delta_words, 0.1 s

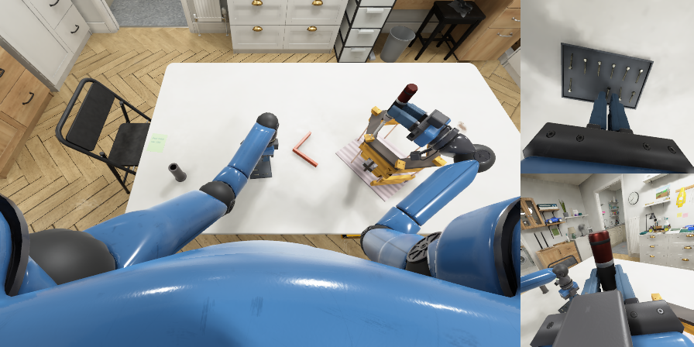R 400 466 437, -65 0 76, 76 1 65, 29. L 24 795 465, 0 100 -1, -9 1 100, 10. Base. Head 0 64. Camera 826, 0 90 44, 100 0 0

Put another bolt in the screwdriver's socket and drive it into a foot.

R left 1 tipaway 0 close 29 L down 6 tipaway 0 open 1 B500500500 E501500
